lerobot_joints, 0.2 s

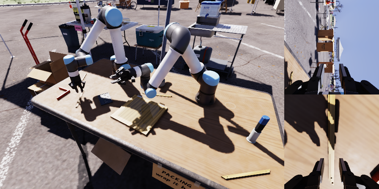R joints -34 5 132 137 90 -67, 469 -536 61, 0 0 -100, 55 -84 1, 30. L joints 49 37 111 238 109 -90, 467 -139 269, 87 -50 0, 0 0 100, 30. Camera 1122 430 773, -70 -39 -60, -47 88 -3
{"right_j1.pos": -33.9, "right_j2.pos": 4.6, "right_j3.pos": 132.1, "right_j4.pos": 136.6, "right_j5.pos": 90.4, "right_j6.pos": -67.1, "right_grip.pos": 35, "left_j1.pos": 49.5, "left_j2.pos": 36.9, "left_j3.pos": 111.3, "left_j4.pos": 238.0, "left_j5.pos": 109.3, "left_j6.pos": -90.1, "left_grip.pos": 35}

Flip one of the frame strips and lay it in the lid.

{"right_j1.pos": -33.8, "right_j2.pos": 5.2, "right_j3.pos": 132.4, "right_j4.pos": 137.5, "right_j5.pos": 90.4, "right_j6.pos": -67.1, "right_grip.pos": 35, "left_j1.pos": 49.5, "left_j2.pos": 36.9, "left_j3.pos": 111.3, "left_j4.pos": 238.0, "left_j5.pos": 109.3, "left_j6.pos": -90.1, "left_grip.pos": 35}
